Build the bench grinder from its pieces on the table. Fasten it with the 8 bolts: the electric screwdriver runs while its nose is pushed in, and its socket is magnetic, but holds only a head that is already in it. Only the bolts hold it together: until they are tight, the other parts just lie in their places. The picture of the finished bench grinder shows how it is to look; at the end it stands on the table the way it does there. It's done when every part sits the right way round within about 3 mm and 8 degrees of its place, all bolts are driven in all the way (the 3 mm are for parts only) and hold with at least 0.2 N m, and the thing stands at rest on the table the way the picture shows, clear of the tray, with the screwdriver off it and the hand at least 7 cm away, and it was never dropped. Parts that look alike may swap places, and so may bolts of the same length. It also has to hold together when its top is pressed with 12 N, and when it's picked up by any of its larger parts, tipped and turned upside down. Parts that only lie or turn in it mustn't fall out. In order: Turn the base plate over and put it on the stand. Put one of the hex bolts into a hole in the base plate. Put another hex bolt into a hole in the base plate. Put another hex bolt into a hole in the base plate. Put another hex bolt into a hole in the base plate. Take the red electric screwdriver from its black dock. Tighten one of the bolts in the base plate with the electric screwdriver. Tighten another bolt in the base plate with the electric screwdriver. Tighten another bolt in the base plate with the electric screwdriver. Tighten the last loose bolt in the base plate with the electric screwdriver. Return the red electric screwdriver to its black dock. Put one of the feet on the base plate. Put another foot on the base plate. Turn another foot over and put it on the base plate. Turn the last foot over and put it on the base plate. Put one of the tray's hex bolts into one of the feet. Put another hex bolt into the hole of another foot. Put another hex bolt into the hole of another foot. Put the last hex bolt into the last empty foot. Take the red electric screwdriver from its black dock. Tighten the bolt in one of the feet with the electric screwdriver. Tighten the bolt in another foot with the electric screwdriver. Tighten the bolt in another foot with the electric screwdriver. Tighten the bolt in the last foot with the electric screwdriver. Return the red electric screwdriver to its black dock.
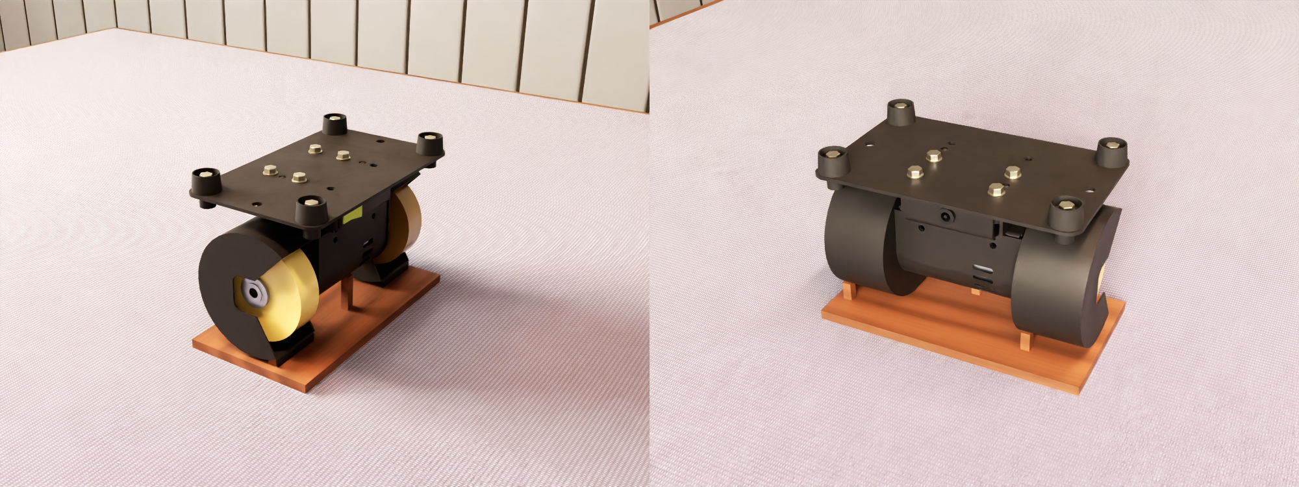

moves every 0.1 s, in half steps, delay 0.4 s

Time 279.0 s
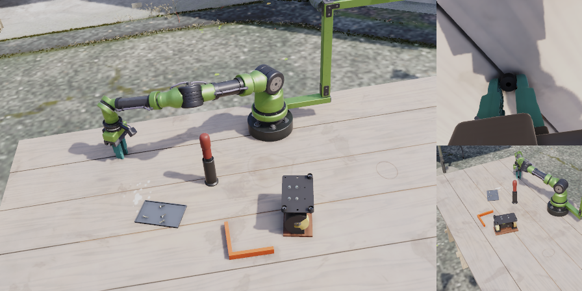C540 R378804610500600500537500593017e453733593

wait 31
R500496500
R500478500
R504460495501500498500
R510448480500498494500
R520444462500496487500
R533454441500494481500
R546466426501494477500
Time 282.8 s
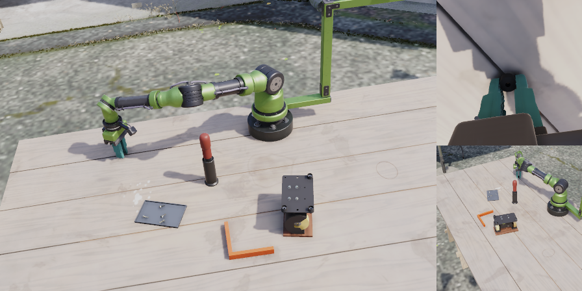C540 R378802610500600500537500593017e454732593

R552472420499494475500
R556472421500494473500
R558474426500494473500
R562476429498492472500
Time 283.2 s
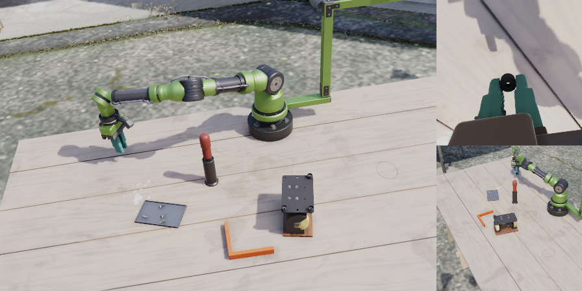C540 R383791602508600500534497594017e455727593

R565476432498492472500
R569476438497494474500
R574476441497494474500
R578478444497494474500
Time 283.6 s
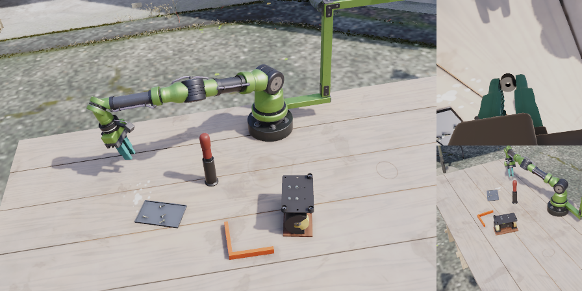C540 R395785584527596501529491595017e456727592

R581482447496494472500
R584482451496494472500e520474489
R586484453497494474500e520466496
R589482454497494474500
